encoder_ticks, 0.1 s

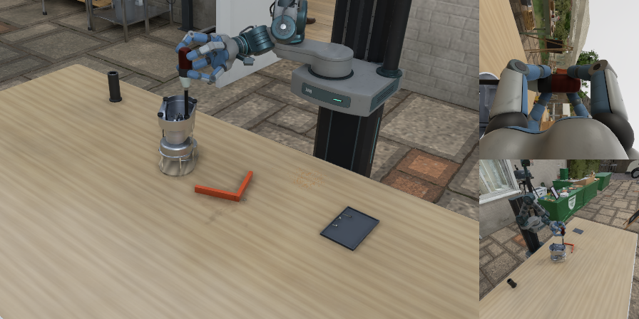R joints 80 -108 28 124 61 -41 94, 641 -139 349, 97 -23 -1, -15 -68 72, 49, tips 0 -34 156, 33 0 156, 0 35 156, -33 0 156. Torso joints 585. Base. Camera 1612 740 888, -68 -49 -54, -60 80 3
2956,825,2362,3458,2739,1580,3120,49,0,-34,156,33,0,156,0,35,156,-33,0,156,585,0,0,2048

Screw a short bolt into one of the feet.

2956,824,2367,3457,2739,1580,3124,34,0,-10,145,-4,-11,135,-1,4,141,6,-11,133,585,0,0,2048
